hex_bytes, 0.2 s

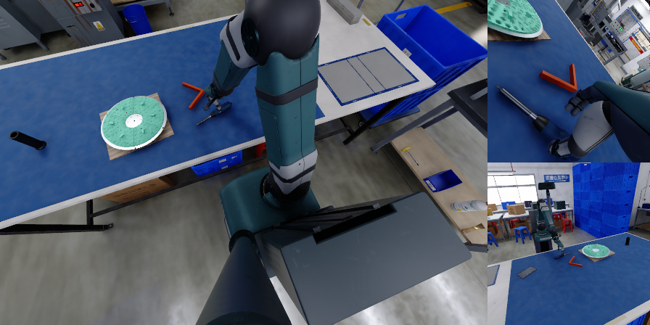R -134 619 532, 5 100 3, -58 0 82, 58, tips 15 10 124, 21 83 125, 4 84 125. Base. Camera 686, 0 93 36, 100 0 0

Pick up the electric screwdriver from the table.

7FC80887B800800800651800800800800800800800800800800800800
